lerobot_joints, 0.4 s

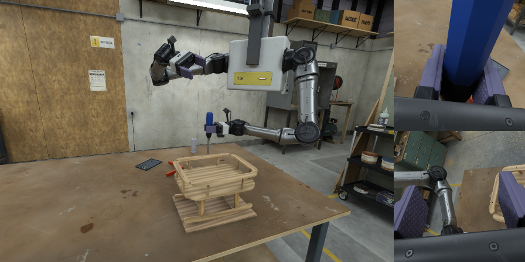R joints 66 51 -60 109 127 -50 167, 497 -109 575, 1 95 -33, 81 -20 -55, 80. L joints 24 16 -90 109 -64 -43 -93, 311 -148 285, 67 -74 0, -74 -67 0, 32. Torso joints 542. Base. Camera 1157 301 519, -83 -50 -25, -52 85 3
{"right_j1.pos": 66.2, "right_j2.pos": 50.7, "right_j3.pos": -59.5, "right_j4.pos": 109.2, "right_j5.pos": 126.8, "right_j6.pos": -49.9, "right_j7.pos": 167.4, "right_grip.pos": 85, "left_j1.pos": 23.7, "left_j2.pos": 16.0, "left_j3.pos": -90.0, "left_j4.pos": 108.5, "left_j5.pos": -63.9, "left_j6.pos": -42.9, "left_j7.pos": -93.2, "left_grip.pos": 34, "t1.pos": 541.7, "forward.pos": 0.0, "left.pos": 0.0, "turn_left.pos": 0.0}

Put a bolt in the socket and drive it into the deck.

{"right_j1.pos": 64.0, "right_j2.pos": 58.5, "right_j3.pos": -63.1, "right_j4.pos": 112.5, "right_j5.pos": 118.5, "right_j6.pos": -56.8, "right_j7.pos": 160.2, "right_grip.pos": 85, "left_j1.pos": 23.7, "left_j2.pos": 16.0, "left_j3.pos": -90.0, "left_j4.pos": 108.5, "left_j5.pos": -64.1, "left_j6.pos": -43.0, "left_j7.pos": -93.1, "left_grip.pos": 21, "t1.pos": 541.8, "forward.pos": 0.0, "left.pos": 0.0, "turn_left.pos": 0.0}
